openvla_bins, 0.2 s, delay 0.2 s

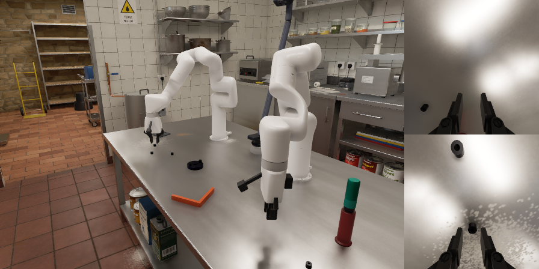R -299 30 1662, 2 95 31, -99 -1 12, 30. L 218 237 840, 1 95 32, 4 -32 95, 30. Camera 584, -2 -95 -31

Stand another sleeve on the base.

128 128 128 128 128 128 86 145 143 99 129 118 124 85
